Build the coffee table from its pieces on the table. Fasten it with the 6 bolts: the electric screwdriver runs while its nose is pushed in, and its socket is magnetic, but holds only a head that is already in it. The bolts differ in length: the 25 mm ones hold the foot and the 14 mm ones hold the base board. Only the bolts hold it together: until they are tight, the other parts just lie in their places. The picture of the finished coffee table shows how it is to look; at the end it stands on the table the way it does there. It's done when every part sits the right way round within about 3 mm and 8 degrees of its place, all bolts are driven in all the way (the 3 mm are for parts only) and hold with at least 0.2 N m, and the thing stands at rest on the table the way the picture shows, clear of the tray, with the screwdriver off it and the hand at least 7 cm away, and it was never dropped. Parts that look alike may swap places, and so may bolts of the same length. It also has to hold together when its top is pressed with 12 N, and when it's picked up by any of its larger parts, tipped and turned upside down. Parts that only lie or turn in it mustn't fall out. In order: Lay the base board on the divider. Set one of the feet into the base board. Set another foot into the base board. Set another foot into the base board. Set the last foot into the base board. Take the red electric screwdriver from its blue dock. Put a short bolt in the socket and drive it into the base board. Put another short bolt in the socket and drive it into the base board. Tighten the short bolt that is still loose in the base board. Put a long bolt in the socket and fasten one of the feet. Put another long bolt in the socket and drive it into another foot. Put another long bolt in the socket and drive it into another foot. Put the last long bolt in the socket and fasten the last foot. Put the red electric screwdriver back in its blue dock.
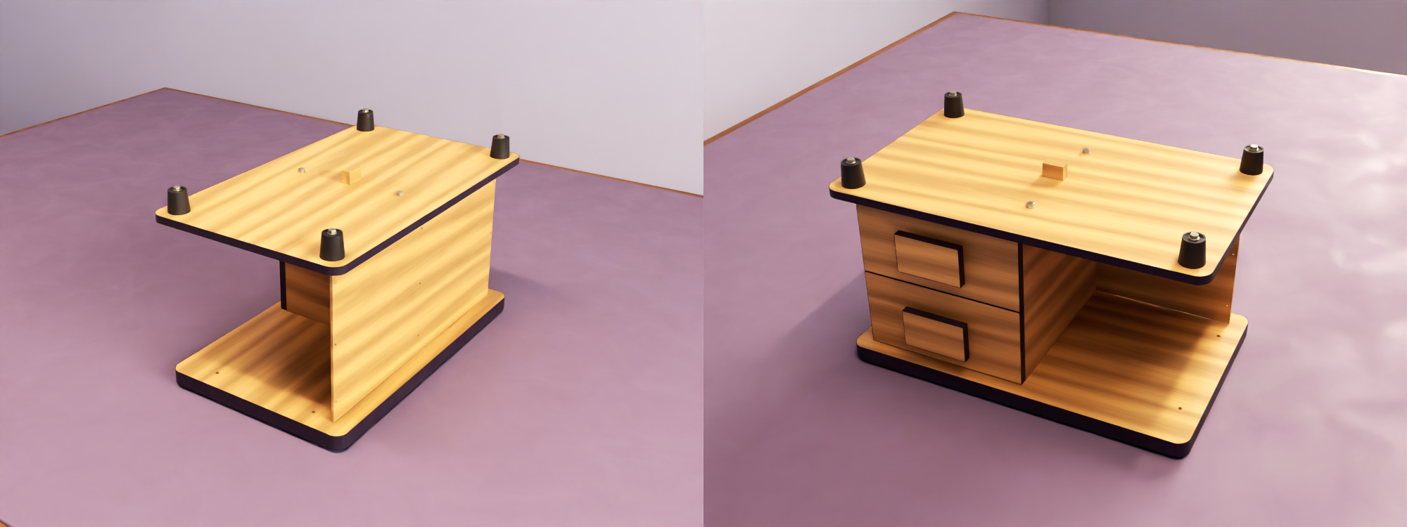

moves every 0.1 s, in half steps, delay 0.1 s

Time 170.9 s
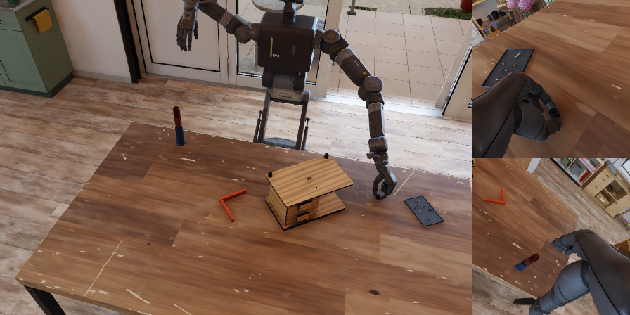C543 R449707662503600499475500403096t515488623i521606624m504606625r487607622l472604602e442689757 L657824534470591470430500571005t515467624i515438625m507456574r490460566l479461559e659755640

Lt500496499i501505499m500500498r500499499l500500499
Li501505498m500500497r500500497l501500497
Lt501494498i501506498m500500497
Lm500500497r500500497l501500497
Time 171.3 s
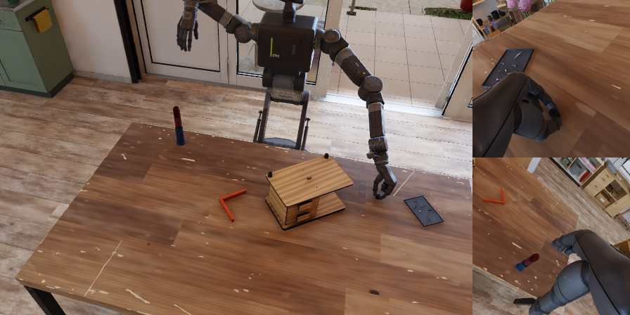C543 R449707662503600499475500403096t515488623i521606624m504606625r487607622l472604602e442689757 L657824534470591470430500571004t515467624i516439625m507456572r490460564l479461558e659755640

Lm500500497r500500497
Lm500500497l500499498
Lm500500497r499499498
hold
Ll500499499
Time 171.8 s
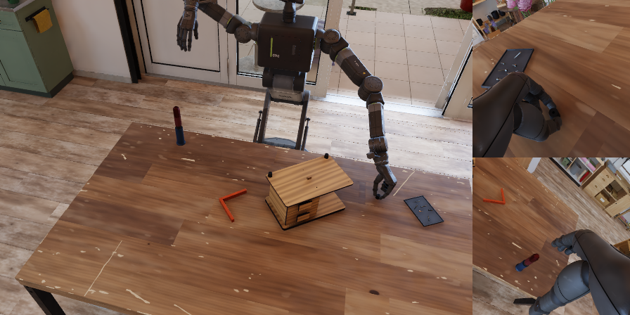C543 R449707662503600499475500403096t515488623i521606624m504606625r487607622l472604602e442689757 L656824534470591470430500571004t515466624i516439625m507456567r490458559l479459554e659755640

Lr500499499
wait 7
L502494502t501494499
L507484505
L505466505
L493442504
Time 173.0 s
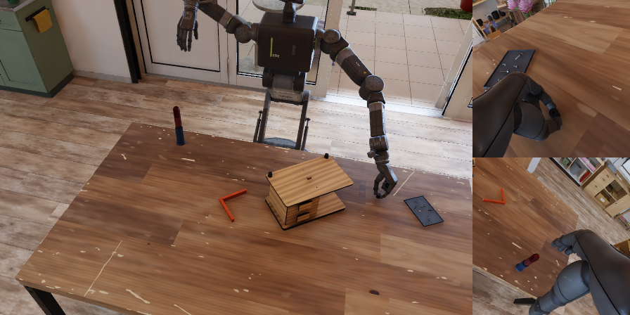C543 R449707662503600499475500403096t515488623i521606624m504606625r487607622l472604602e442689757 L657821534470591470430500571004t515466624i516439625m507456567r490458559l479459554e661754641

L473422497
L455412489e507460493
L443410481
L440408477
